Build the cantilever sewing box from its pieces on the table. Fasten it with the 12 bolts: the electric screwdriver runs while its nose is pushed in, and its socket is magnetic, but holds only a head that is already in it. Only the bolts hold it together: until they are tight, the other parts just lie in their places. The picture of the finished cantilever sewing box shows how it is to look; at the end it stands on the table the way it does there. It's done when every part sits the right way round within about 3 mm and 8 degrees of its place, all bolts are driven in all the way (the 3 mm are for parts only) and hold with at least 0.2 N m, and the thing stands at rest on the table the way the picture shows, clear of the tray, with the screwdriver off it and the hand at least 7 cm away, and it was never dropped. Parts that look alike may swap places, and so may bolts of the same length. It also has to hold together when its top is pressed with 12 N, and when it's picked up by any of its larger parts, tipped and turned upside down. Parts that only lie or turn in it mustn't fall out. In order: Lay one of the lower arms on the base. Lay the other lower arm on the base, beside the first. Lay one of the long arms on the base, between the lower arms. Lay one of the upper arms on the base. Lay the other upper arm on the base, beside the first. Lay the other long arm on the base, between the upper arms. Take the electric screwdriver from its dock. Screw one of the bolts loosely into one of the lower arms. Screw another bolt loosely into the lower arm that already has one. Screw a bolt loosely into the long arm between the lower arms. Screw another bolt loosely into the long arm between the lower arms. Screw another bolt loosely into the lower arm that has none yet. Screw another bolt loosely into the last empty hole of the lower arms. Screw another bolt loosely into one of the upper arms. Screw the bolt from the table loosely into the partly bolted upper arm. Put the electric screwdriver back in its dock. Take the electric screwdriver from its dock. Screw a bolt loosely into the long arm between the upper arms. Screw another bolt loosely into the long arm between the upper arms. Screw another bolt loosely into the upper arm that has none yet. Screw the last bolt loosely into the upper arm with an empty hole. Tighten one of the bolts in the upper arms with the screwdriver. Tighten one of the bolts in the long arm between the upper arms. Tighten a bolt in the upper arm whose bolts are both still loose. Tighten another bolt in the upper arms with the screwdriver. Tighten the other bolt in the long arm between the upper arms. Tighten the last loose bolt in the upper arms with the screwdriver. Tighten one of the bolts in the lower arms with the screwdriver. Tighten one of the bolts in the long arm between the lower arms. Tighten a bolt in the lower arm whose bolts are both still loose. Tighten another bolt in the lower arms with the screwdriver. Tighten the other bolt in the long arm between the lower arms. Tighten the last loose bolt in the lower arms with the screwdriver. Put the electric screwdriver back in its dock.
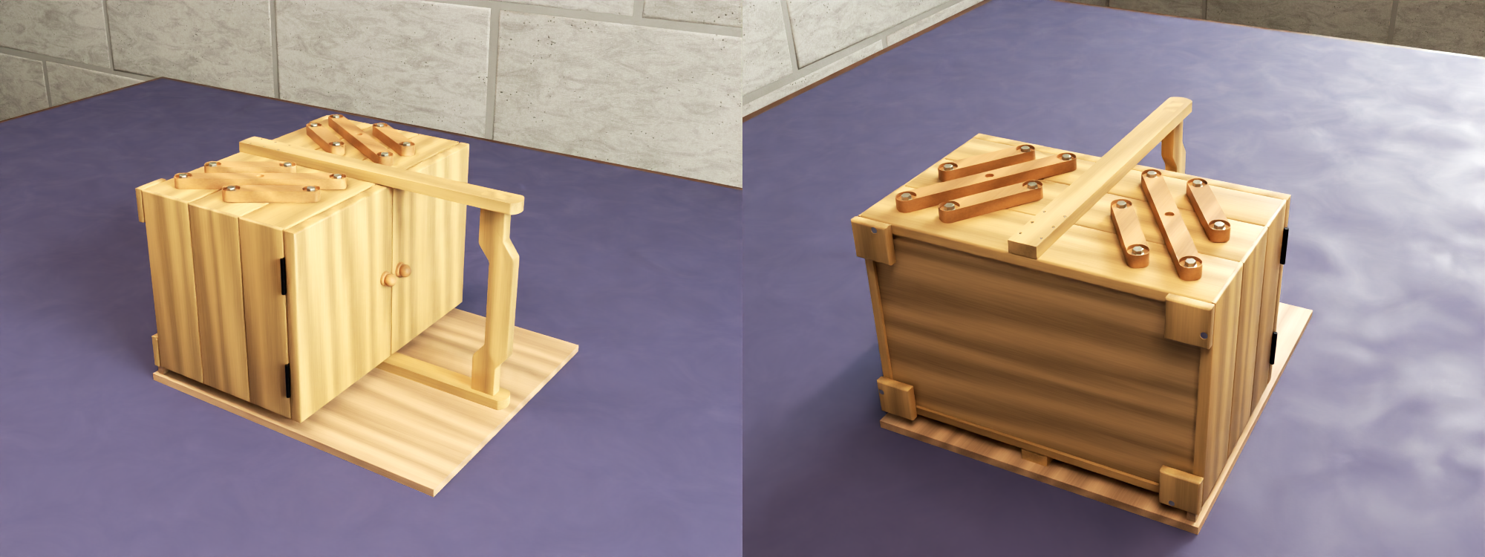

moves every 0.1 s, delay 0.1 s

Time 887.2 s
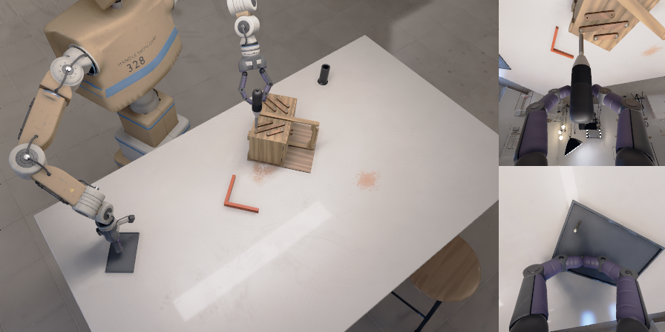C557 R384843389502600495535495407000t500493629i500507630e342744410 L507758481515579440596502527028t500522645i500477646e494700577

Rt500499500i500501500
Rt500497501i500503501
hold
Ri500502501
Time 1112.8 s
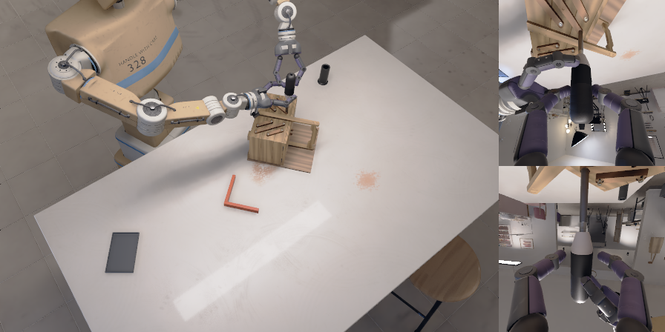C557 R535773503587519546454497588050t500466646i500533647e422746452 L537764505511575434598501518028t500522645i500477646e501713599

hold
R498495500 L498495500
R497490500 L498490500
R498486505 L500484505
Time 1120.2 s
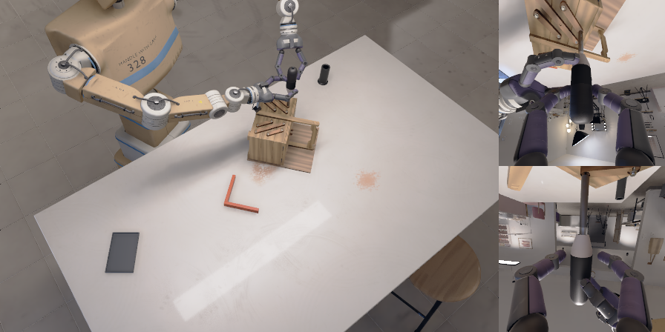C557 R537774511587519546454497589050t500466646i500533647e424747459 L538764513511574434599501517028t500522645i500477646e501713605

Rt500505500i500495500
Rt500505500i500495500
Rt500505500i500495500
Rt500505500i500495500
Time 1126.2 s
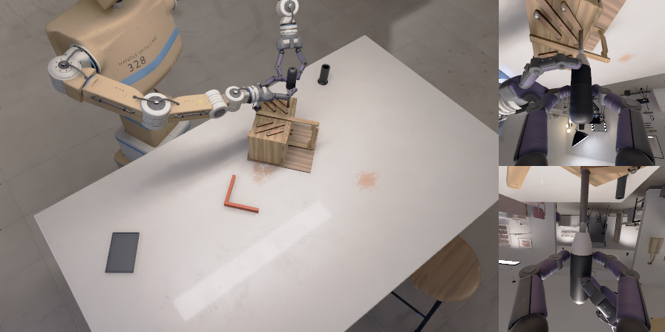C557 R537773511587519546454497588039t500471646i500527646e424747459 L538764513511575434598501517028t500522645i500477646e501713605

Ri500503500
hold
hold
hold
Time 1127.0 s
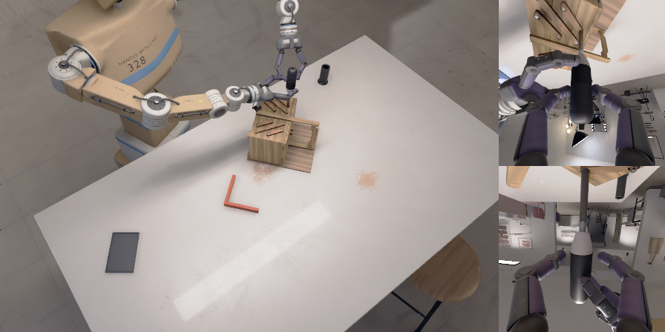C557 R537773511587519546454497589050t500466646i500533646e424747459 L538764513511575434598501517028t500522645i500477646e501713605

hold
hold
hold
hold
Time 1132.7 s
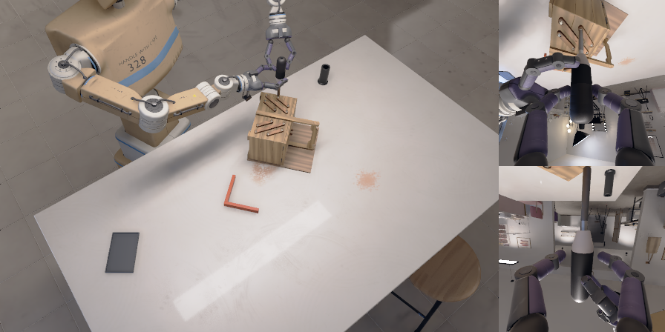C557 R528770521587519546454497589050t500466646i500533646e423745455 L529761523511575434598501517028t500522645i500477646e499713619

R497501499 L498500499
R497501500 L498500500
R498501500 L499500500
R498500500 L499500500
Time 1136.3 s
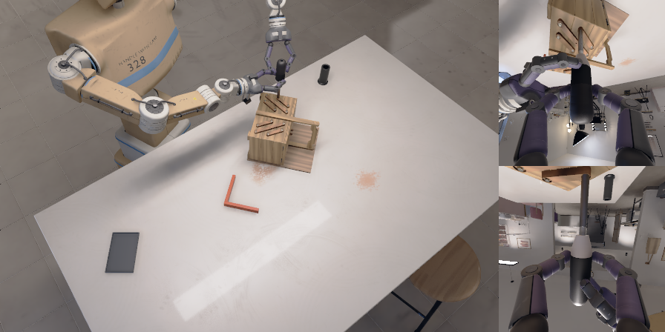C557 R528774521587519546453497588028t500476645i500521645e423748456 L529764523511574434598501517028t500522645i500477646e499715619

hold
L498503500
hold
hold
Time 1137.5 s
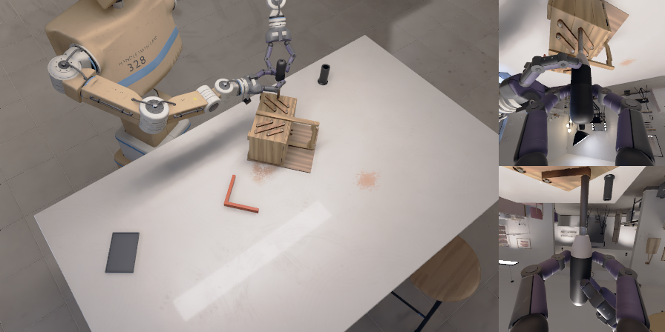C557 R528774521587519546453497588028t500476645i500521645e423748456 L529764523511574434598501517028t500522645i500477646e499715619

hold
hold
R498499499i500462480
L498503500
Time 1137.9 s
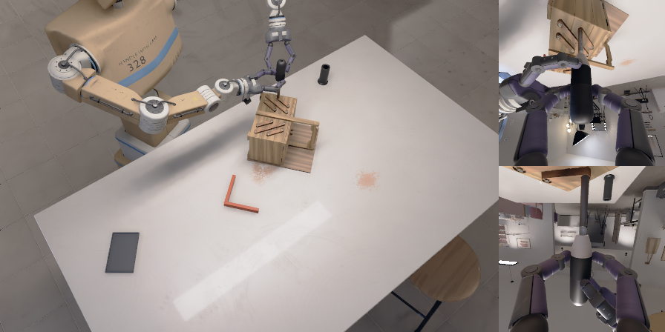C557 R528774521587519546453497588028t500476645i500521645e423748456 L529764523511574434598501518028t500522645i500477646e499715619

hold
hold
R497498499 Lt500474488
hold
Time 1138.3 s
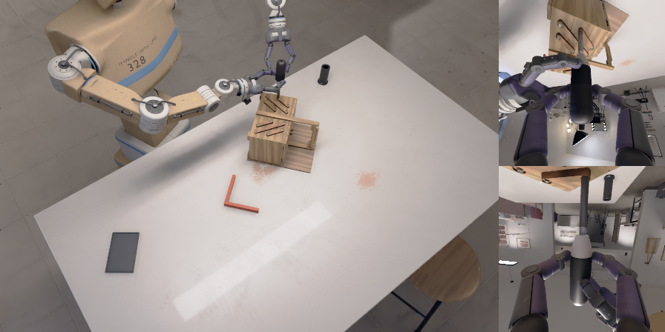C557 R528774521586519546453497588028t500476645i500521645e423748456 L529765523511574434598501518028t500522645i500477646e499715619

hold
hold
hold
hold
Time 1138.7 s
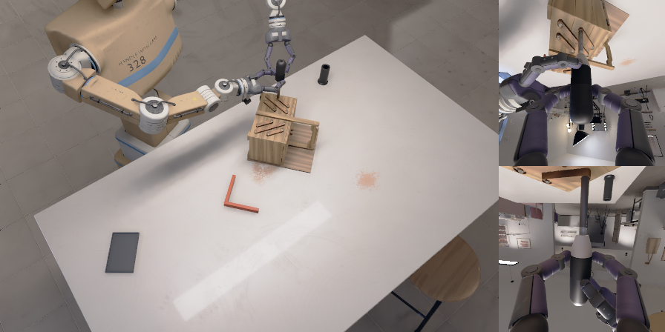C557 R528774521587519546453497588028t500476645i500521645e423748456 L529765523511574434598501517028t500522645i500477646e499715619

hold
Rt500522491i500470487
R498497500t500508498i500489497 L499501501
R498496500t500499500i500501500 L498499501
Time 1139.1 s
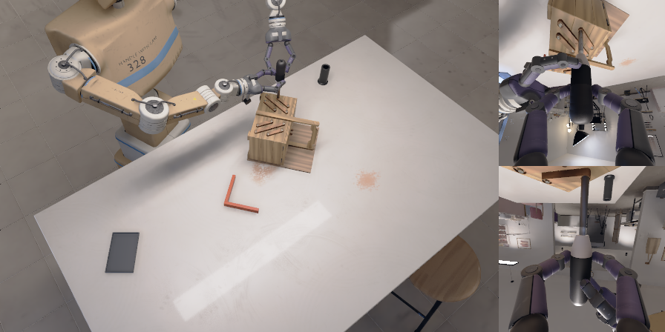C557 R528774521587519546453497588028t500476645i500521645e423748456 L529765523511574434598501517028t500522645i500477646e499715619

R497494500t500497500i500503500 L498498500
R497494500t500495500i500504500 L498498499
Rt500491500i500510500 L498498499
Rt500492500i500509500
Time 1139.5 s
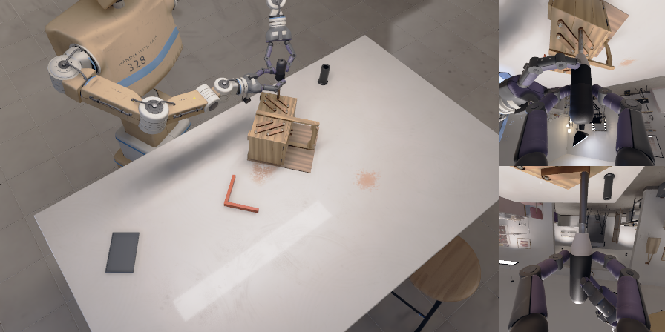C557 R528773521587519546454497588037t500472646i500525646e423747455 L529764523511575434598501517028t500522645i500477646e499714619

Rt500496500i500506500
hold
hold
R499498499
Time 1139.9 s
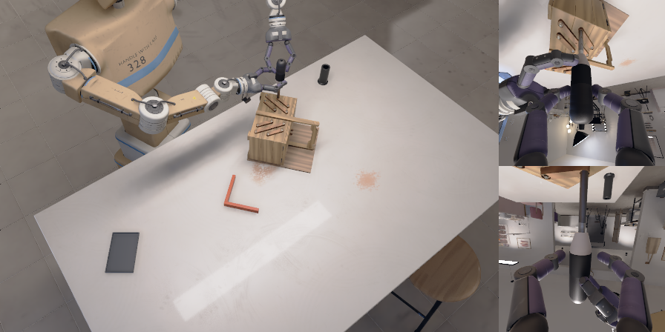C557 R528773521587519546454497589050t500466646i500532646e423747455 L529764523511575434598501517028t500522645i500477646e499714619

hold
hold
hold
hold
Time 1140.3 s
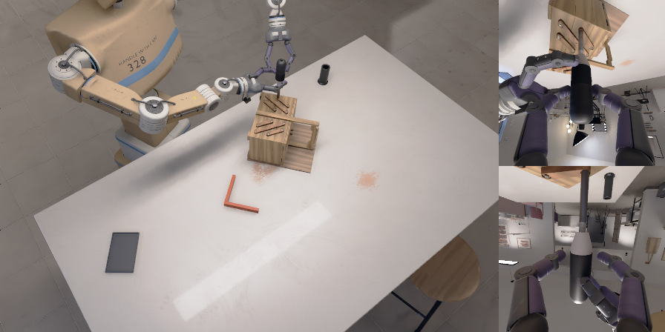C557 R528773521587519546454497589050t500466646i500532646e423747455 L529764523511575434598501517028t500522645i500477646e499714619

hold
hold
hold
R498497500 L498497500
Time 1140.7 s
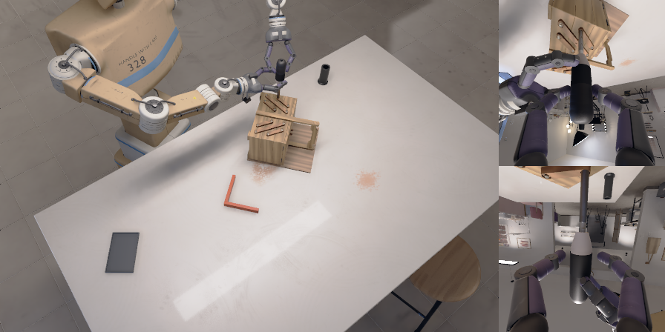C557 R528773521587519546454497589050t500466646i500532646e423747455 L529764523511575434598501517028t500522645i500477646e499714619

R498493500 L497493500
R496489500 L495488500
R489485501 L490483501
R482486503 L483484504
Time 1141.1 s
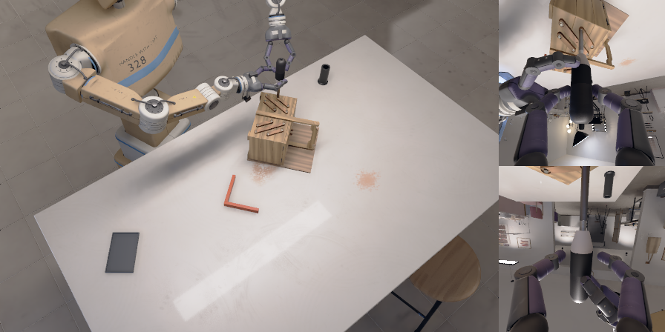C557 R527770522587519546454497589050t500466646i500532646e423745453 L528761523511575434598501518028t500522645i500477646e498713619

R477491504 L477489506
R476497505e496499490 L476496506499500500500
R482501504 L482501504
R490503502 L489502503
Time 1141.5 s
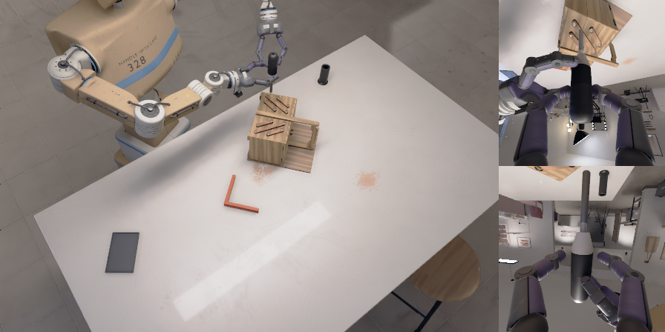C557 R519767523587519546454497589050t500466646i500532646e421745449 L520758525512574434598500518028t500522645i500477646e497713623

R496503500 L494502501
R498502500 L497501500
R498501500 L498501500
R497501500 L498500500
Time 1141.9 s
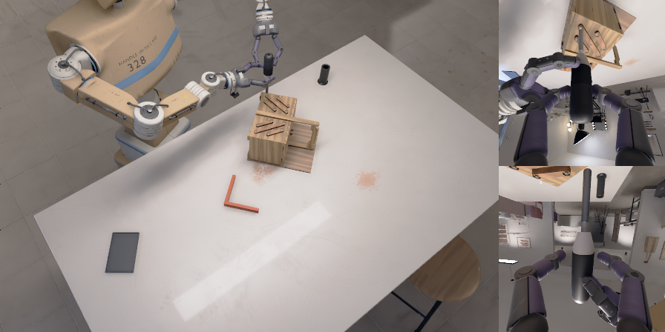C557 R517769524587519546454497589050t500466646i500532646e420746448 L518760526511574434598501518028t500522645i500477646e497714625

R497501500 L499499500
L499499500
hold
R498499500
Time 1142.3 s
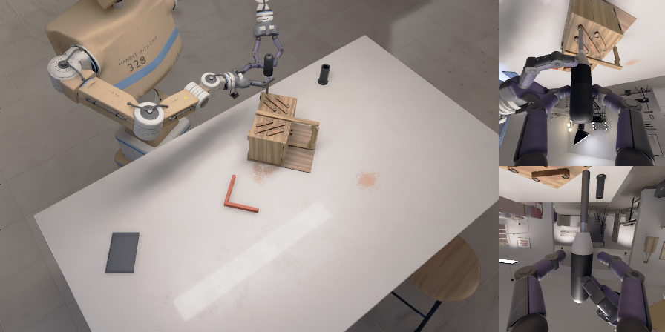C557 R517770524587519546454497589050t500466646i500532646e420746448 L518761526511574434598501518028t500522645i500477646e497714625

hold
hold
hold
hold
hold
hold
hold
hold
hold
hold
hold
hold
hold
hold
hold
Li500542477
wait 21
R498499499 L498498499
R498500499 L498499498
R498500499 L498500498
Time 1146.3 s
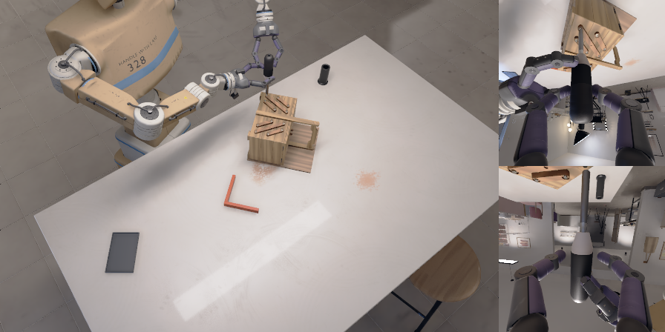C557 R516770524587519546454497589050t500466646i500532646e420746448 L518761526511574434598501518028t500522645i500477646e497714624

R499500499 L498501499
R499501499
R498501500 L498500500
R498500500 L498500500
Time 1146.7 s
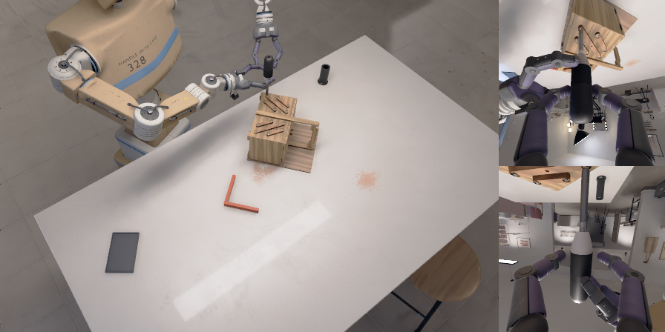C557 R517771524587519546454497589050t500466646i500532646e420747448 L518762526511574434598501518028t500522645i500477646e497715624

R498500499 L498500500
R499501499 L498500500
R499501500 L498501500
R498501500 L498502501
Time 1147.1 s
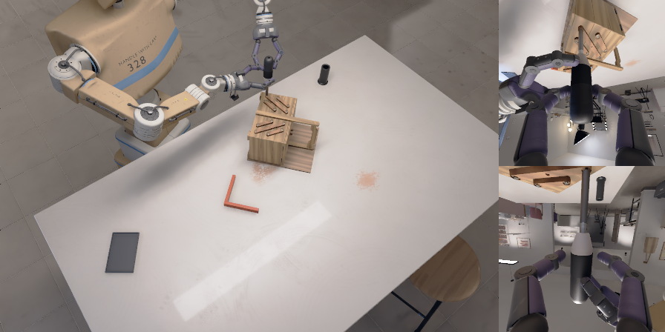C557 R517772524587519546454497589050t500466646i500532646e420748449 L518763526511574434598501518028t500522645i500477646e497715624

R498502500 L498504501
L498504500
R498500499
L498503500
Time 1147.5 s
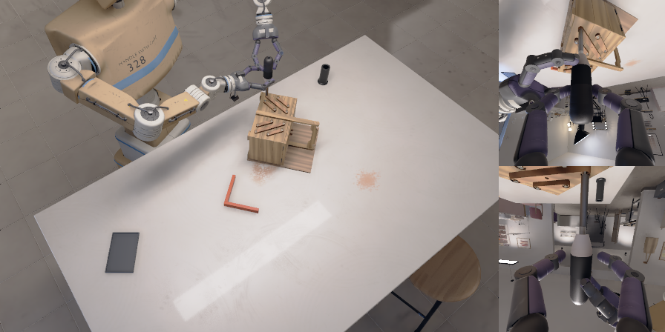C557 R516773524587519546454497589050t500466646i500532646e420748449 L518764526511574433598501518028t500522645i500477646e497716625

Rt500505500i500496500
hold
Rt500505500
Rt500505500i500496500
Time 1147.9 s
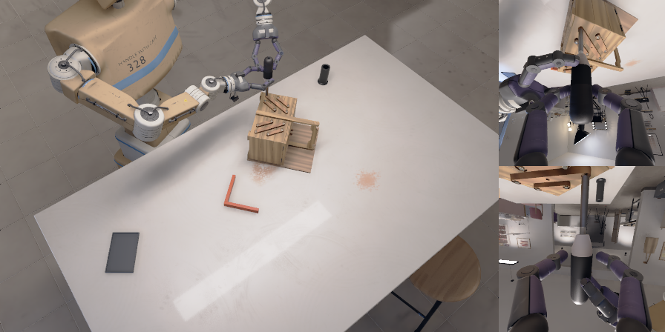C557 R516773524587519546454497589043t500470646i500530646e420749449 L518764526511574433598501518028t500522645i500477646e497716625

Rt500505500i500496500
Rt500505500
Rt500505500i500496500
Rt500499500i500496501
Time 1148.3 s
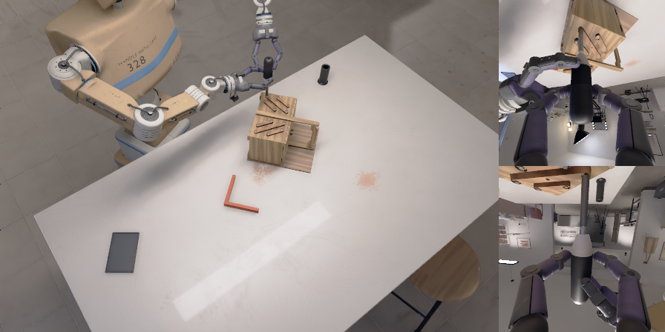C557 R516773524587519546454497589034t500475646i500526646e420749449 L518764526511574433598501518028t500522645i500477646e497716625

Rt500499500 L498502499
Rt500507498i500492498
Rt500520493i500478491
Rt500529487i500465482 L498502500
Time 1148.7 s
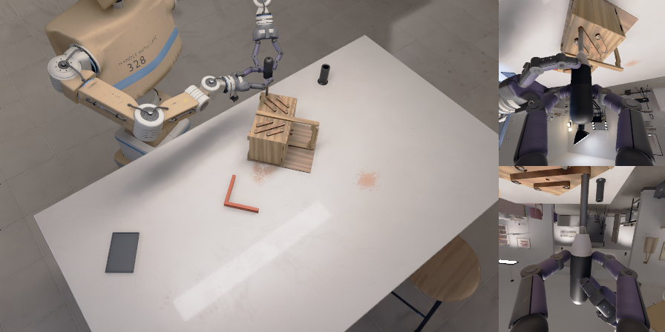C557 R516773524587519546454497589031t500475646i500523647e420749449 L518764526511574433598501518028t500522645i500477646e497716624

Rt500530486i500462479
R498499500t500530486i500461479
hold
R498499500t500529487
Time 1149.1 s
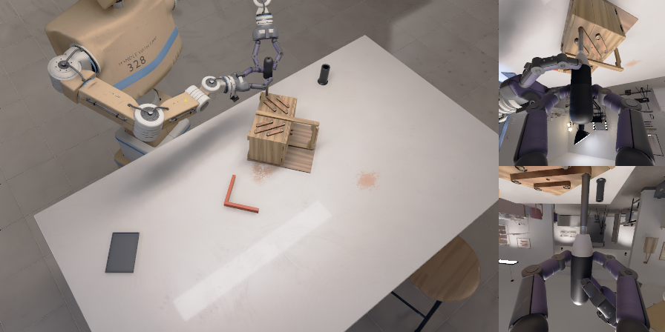C557 R517774524587519546453497588028t500477645i500522646e420749449 L518764526511574433598501517028t500522645i500477646e497716625

hold
R498499500 L499502500
hold
R498499500
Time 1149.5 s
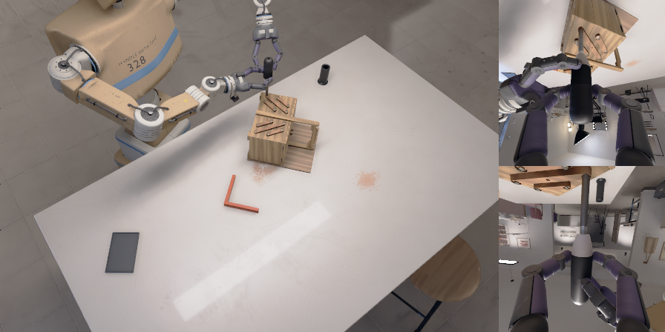C557 R517774524587519546453497588028t500477645i500522646e420749449 L518764526511574433598501517028t500522645i500477646e497716625

hold
R498499500
hold
hold
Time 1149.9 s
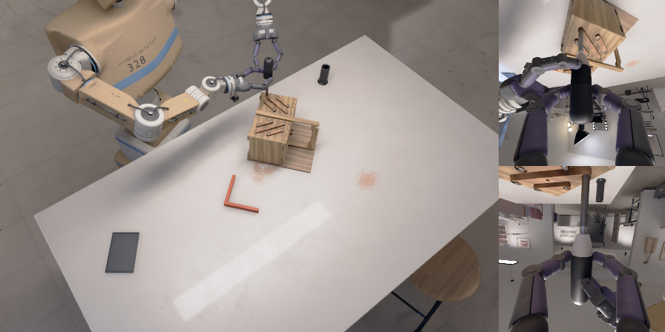C557 R517774524587519546453497588028t500477645i500522646e420749449 L518764526511574434598501517028t500522645i500477646e497716625

hold
L498502499
hold
hold
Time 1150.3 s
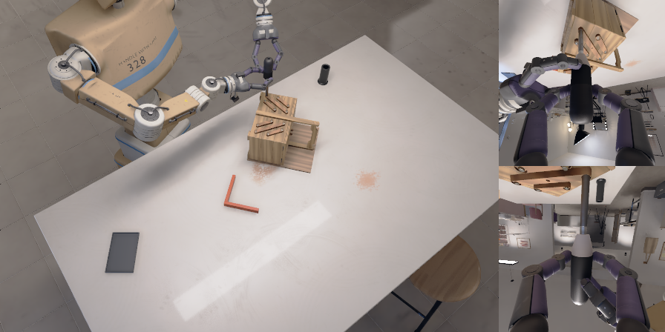C557 R517774524587519546454497588028t500477645i500522646e420749449 L518764526511574434598501517028t500522645i500477646e497716625

hold
hold
Lt500474489
Ri500462481 Li500542477
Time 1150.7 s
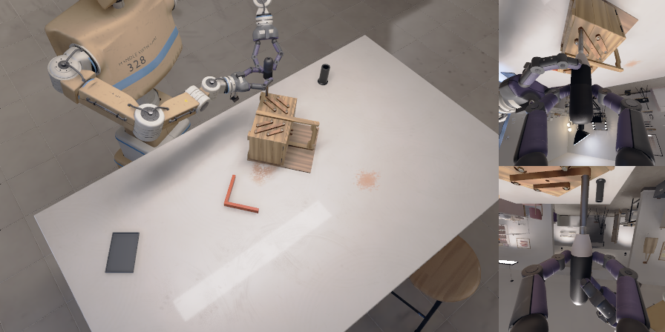C557 R517774524586519546453497588028t500477646i500522645e420749449 L518764526511574434598501518028t500521645i500477646e497716625

Ri500462480
R498499500
hold
hold
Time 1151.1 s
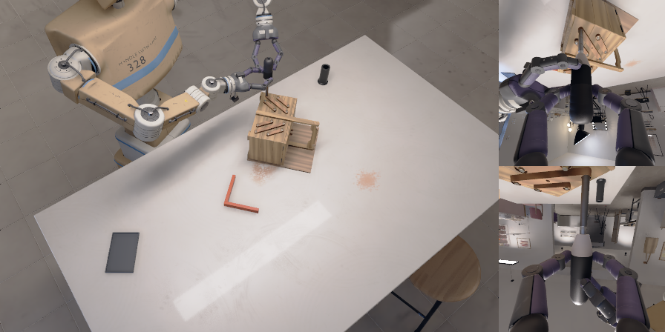C557 R517774524587519546454497589028t500477646i500522646e420749449 L518764526511574434598501518028t500522645i500477646e497716624

hold
L498502500
hold
hold
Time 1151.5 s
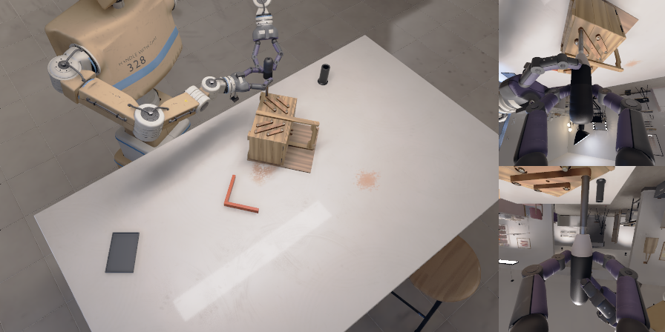C557 R516774524587519546454497589028t500477646i500522646e420749449 L518765526511574433598501518028t500522645i500477646e497716625

hold
hold
hold
hold
